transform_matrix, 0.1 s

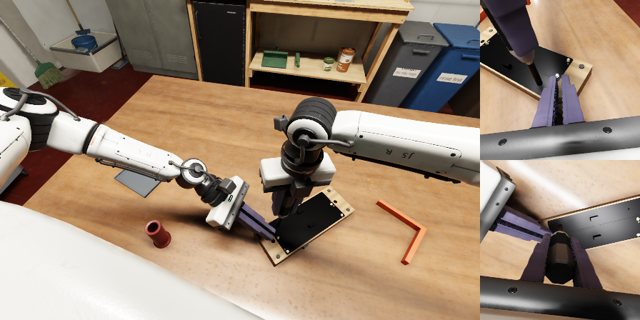R 401 25 137, 0 0 -100, 51 -86 0, 30. L 366 42 45, 0 -79 -61, -100 0 0, 7. Base. Head 23 50. Camera 140 29 600, 59 25 -77, 39 -92 0
right matrix: 0.861 0.509 -0.002 0.401 0.509 -0.861 -0.004 0.025 -0.004 0.003 -1.000 0.137; gripper: 0.030
left matrix: 0.001 -1.000 0.002 0.366 -0.609 -0.002 -0.793 0.042 0.793 -0.001 -0.609 0.045; gripper: 0.007
base: 0.000 0.000 0.000
head: 0.397 0.874

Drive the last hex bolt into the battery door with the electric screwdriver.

right matrix: 0.860 0.510 -0.004 0.399 0.510 -0.860 0.002 0.025 -0.003 -0.004 -1.000 0.134; gripper: 0.020
left matrix: 0.003 -1.000 0.000 0.366 -0.614 -0.002 -0.789 0.043 0.789 0.003 -0.614 0.041; gripper: 0.009
head: 0.396 0.874
